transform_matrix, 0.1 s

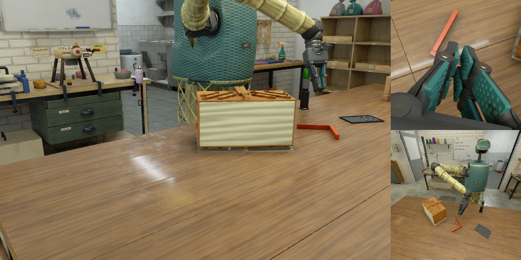R 745 -115 170, 42 -21 -88, -51 -86 -3, 6. Base. Camera 1552 -1231 387, -79 54 -29, 56 83 -1
matrix: 0.755 -0.507 0.415 0.745 -0.461 -0.861 -0.212 -0.115 0.465 -0.031 -0.885 0.170; gripper: 0.006
base: 0.000 0.000 0.000

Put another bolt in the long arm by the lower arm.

matrix: 0.706 -0.522 0.478 0.739 -0.450 -0.852 -0.267 -0.163 0.547 -0.027 -0.837 0.187; gripper: 0.005
